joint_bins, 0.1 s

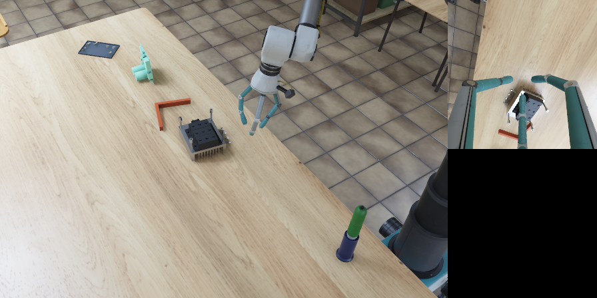R joints 50 83 -77 122 61 -64 57, 450 -447 159, 18 -4 -98, 97 -19 18, 45, tips 0 -29 200, 25 14 200, -25 14 200. Torso joints 486. Base. Camera 1104 377 1141, -39 -58 -72, -84 54 1

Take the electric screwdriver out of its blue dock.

135 123 125 134 129 120 136 76 128 127 128 128 128 128 127 129 128 128 128 128 128
